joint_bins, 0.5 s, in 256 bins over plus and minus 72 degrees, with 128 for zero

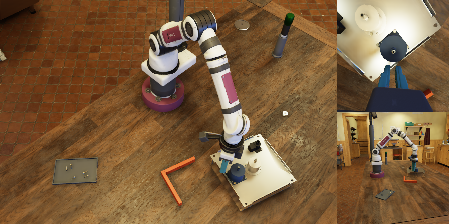R joints 16 38 98 -13 51 -56, 407 -118 845, 0 0 -100, 45 -89 0, 10. Camera 673 -657 1880, -42 44 -79, 70 71 2

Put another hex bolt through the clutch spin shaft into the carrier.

147 118 146 131 118 123 80
